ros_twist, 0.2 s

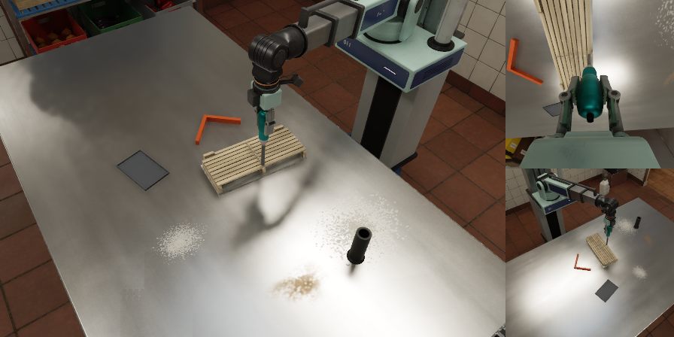R 687 150 209, 1 0 -100, 11 99 0, 34. Base. Camera 1202 821 987, -38 -54 -75, -82 58 0

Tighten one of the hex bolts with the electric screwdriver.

twist: {linear: {x: 0.000, y: 0.000, z: 0.000}, angular: {x: 0.00, y: 0.00, z: 0.00}}
gripper: {position: 0.024}
cmd_vel: {linear: {x: 0.000, y: 0.000}, angular: {z: 0.00}}
